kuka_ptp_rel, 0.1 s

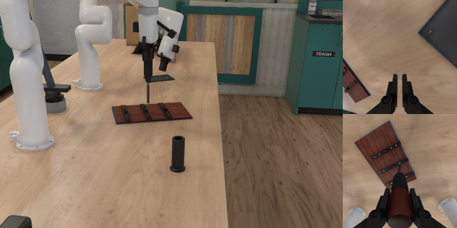R joints 18 -5 20 115 2 70 45, 414 -46 271, 0 1 -100, -14 -99 -1, 34. L joints -100 42 84 129 -27 68 -20, 423 422 103, -21 -34 -92, 35 85 -40, 8. Camera 629 -1479 593, -8 93 -37, 100 9 2

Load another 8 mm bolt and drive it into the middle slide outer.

R: PTP_REL {A1 -0.21, A2 -0.21, A3 -0.29, A4 1.00, A5 0.06, A6 -0.79, A7 -0.55}
R: GRIP(0.0)
L: PTP_REL {A1 -3.32, A2 0.74, A3 1.07, A4 0.94, A5 -3.99, A6 -1.25, A7 -6.55}
L: GRIP(9.0)
